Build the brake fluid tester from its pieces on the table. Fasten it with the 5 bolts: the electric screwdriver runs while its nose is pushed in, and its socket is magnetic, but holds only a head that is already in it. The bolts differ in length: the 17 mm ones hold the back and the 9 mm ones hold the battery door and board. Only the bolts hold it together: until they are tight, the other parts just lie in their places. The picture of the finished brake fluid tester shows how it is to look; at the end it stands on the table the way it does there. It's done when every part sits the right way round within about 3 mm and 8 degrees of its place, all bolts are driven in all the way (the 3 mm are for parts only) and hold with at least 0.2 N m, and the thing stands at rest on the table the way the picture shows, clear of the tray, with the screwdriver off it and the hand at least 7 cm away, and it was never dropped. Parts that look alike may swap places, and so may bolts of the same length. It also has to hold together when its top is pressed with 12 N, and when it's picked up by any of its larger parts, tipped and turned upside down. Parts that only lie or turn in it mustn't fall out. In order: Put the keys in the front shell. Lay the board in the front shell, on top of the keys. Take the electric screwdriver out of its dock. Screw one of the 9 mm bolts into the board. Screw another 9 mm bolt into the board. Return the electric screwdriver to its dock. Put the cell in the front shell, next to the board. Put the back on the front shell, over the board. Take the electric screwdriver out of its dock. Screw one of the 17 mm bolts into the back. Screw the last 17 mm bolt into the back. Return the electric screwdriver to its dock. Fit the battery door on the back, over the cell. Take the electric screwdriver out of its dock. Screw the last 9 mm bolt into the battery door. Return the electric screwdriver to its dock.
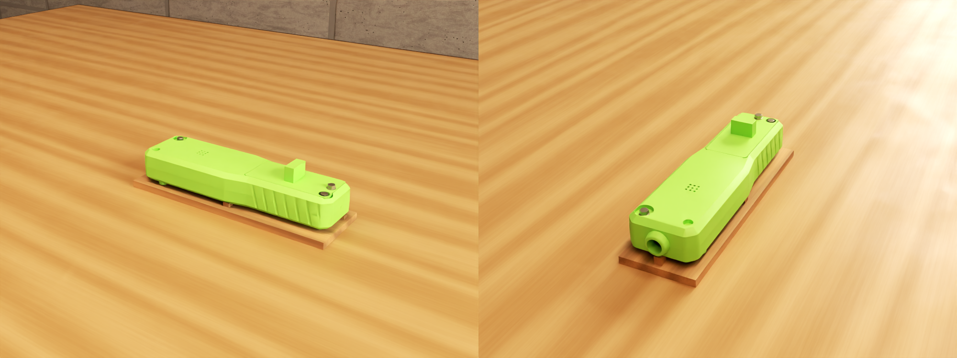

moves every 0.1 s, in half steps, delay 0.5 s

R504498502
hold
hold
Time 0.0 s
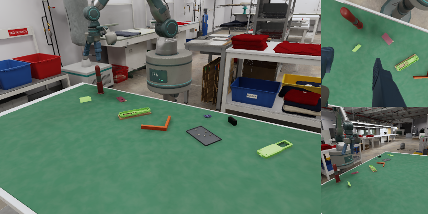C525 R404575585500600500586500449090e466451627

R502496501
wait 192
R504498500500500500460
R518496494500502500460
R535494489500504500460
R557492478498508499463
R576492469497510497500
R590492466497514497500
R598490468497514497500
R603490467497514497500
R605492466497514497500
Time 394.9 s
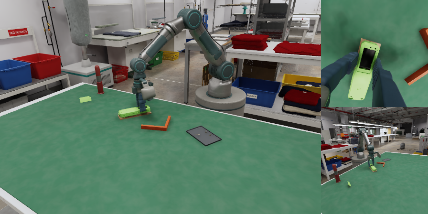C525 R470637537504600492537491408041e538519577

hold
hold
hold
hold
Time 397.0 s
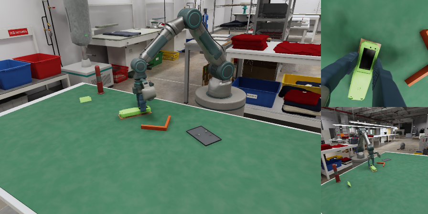C525 R471638537504600492537491408041e538519577

R508498497
R509500499
R510500502
R506500507
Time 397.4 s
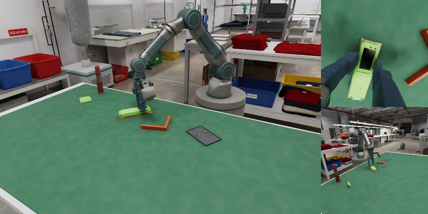C525 R470638537504600492537491408041e538519577

R501500507
R500500506
R497502503
R496502500
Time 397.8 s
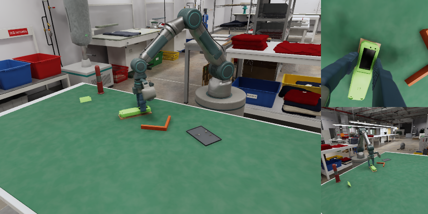C525 R471638537504600492537491408041e539519577

R497502497
R500502496
R502502494
R504502495498500499500
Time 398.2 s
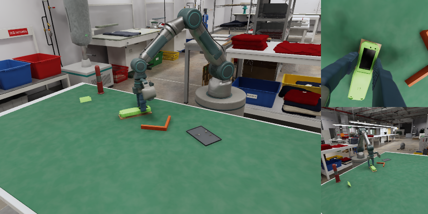C525 R471638537505600492537491408041e538519577

R505502498
R504504500
R504504502
R502504501
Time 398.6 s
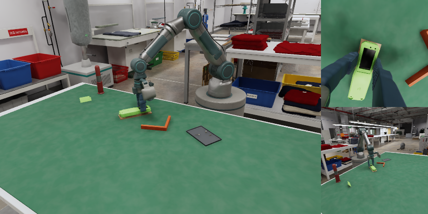C525 R471638537504600492537491407041e538519577

R500504500
hold
R501504498
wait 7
R501504498500500500514
R501504498500500500509
hold
hold
hold
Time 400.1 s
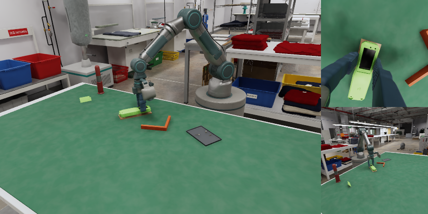C525 R471638537505600492537491407041e538519577

hold
R502492501
R503482499
R502470501500500500512
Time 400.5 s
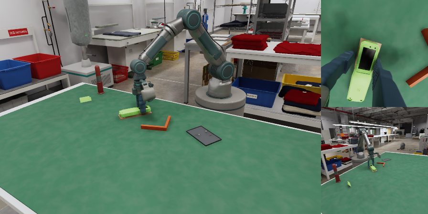C525 R471639537505600492537491407050e538520576

R503458503
R501450509
R500438515
R498438521
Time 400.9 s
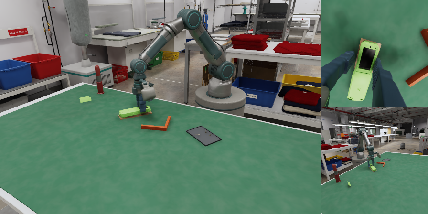C525 R471637537505600492537491407050e538519577

R500444522
R501460518
R502472512
R501482507
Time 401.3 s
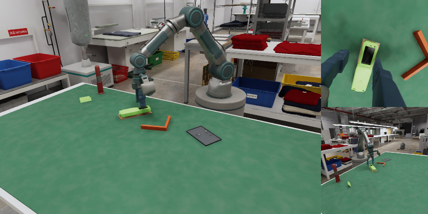C525 R471628538505600492537491407062e542516579

hold
hold
hold
hold
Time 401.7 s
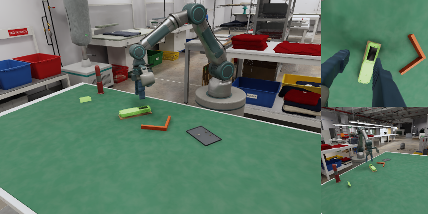C525 R470620542505600492537491407062e545513582

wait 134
R498498506499500502500
R489498517498500506500
R477496534496502509500
R460492553496502514500
R450490568497502518500
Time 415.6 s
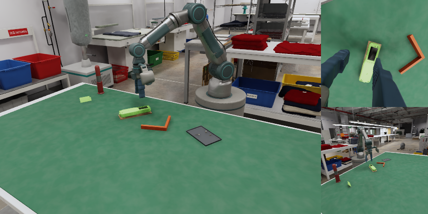C525 R470619542505600492537491407062e545513582

R444490576495502522500
R442490582494504524500
R436494584494504524500
R434498585494504524500
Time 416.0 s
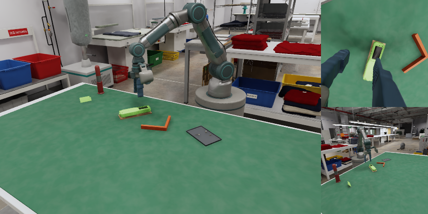C525 R465618548499600490536491407062e545512586

R434498585496504524500
R436494584496504524500
R437492582496504524500
R435490581494502524500
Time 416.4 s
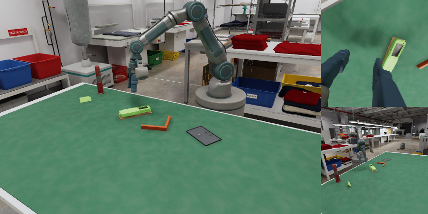C525 R453617564484598486536493407062e545511593

R436490584494502524500
R439490587496502524500
R441490588496504524500
R439490587496504524500
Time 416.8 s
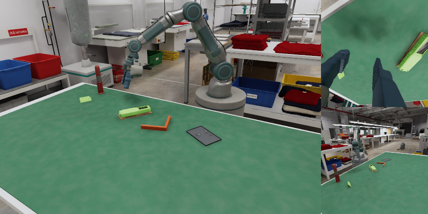C525 R439617581469593483535495406062e543511600

R438492585494504524500
R441492584494502524500
R447490580495502522500
R455490570498502521500
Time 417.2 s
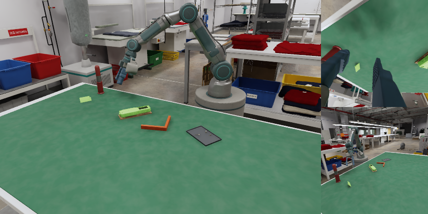C525 R426616599454587480534497406062e539514608

R464492554497502516500
R475494539499502513500
R482494527499502508500
R491494516500500506500
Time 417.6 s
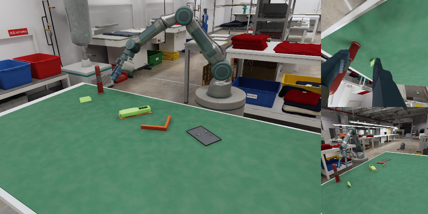C525 R414615615441578478533498406062e534518616

hold
hold
hold
hold
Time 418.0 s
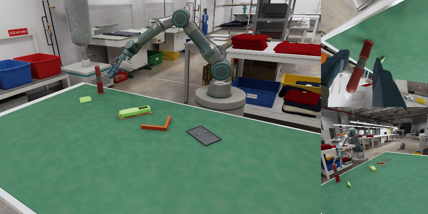C525 R407614624434572478532500405062e531521620

hold
hold
hold
hold
hold
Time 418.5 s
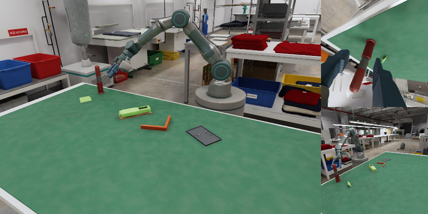C525 R407614625434571477533500405062e531521621

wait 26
R502498501
R490502498496500498500
R474508494494500498500
R455512489492500499500
R443510487492500499500
R437504484
R438498483
R446494484
R458494491
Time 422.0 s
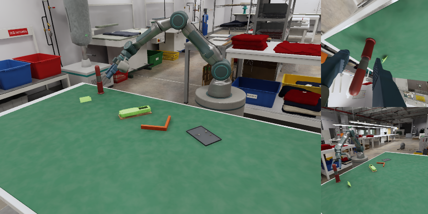C525 R402616624435571475533497406062e526526621

R476494501
R490494509
hold
R500496504
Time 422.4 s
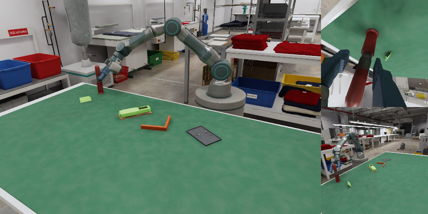C525 R389617621435572473533495406062e517535621

hold
R502498501500502500460
R504496502500502500460
R504496502500500500460
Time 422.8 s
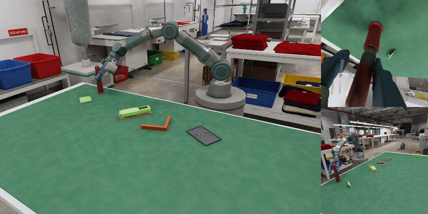C525 R385616621435571474533495406062e515538621

R502496501499500502470
hold
hold
R503496499
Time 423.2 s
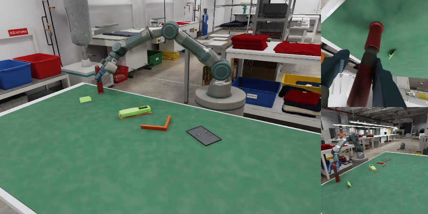C525 R385616621435571474532495405050e515538621

R503486499
R501474498
R503460499
R504454502
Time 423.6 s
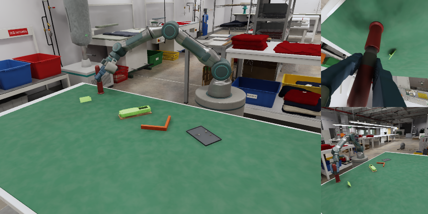C525 R385616622434571474532495405031e515538621

R506446500502500501500
R507434499504500502500
R505424498506500500500
R503420499506498500500
R503432499506500502500
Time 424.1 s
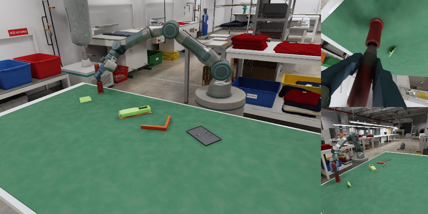C525 R385611621434571474532494405031e517536621

R504448500504500502500
R503462499504500502500
R502472501
R502484501
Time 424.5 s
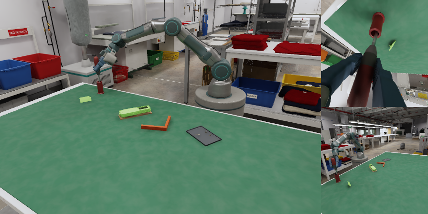C525 R385597621434572476532498405031e520532619

hold
hold
hold
hold
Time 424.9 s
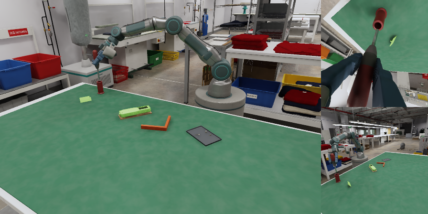C525 R385589621434572478532500405031e521530619

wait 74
R513496495500498500500
R527496483500494500500
R546496463499488502500
R561496448500484500500
R577496435500480500500
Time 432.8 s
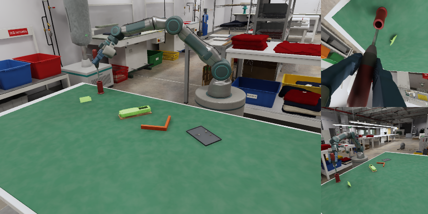C525 R385589621434571478532500405031e521530619

R587494428501478498500
R592494426500476500500
R592494426501474498500
R590496430499474497500
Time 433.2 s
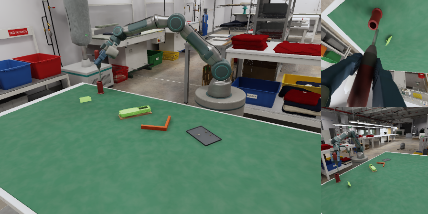C525 R393589614435571473539500408031e527524616

R590498430499474497500
R592500430500476500500
R595498429500476500500
R595496425500474500500
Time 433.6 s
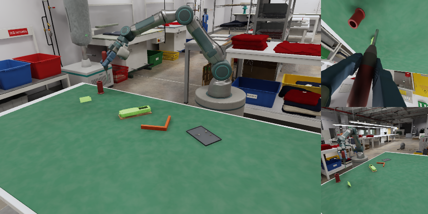C525 R410589599440571463553501415031e539514612

R590494421499474497500
R588494420499474497500
R586492424501476498500
R588492426500474500500
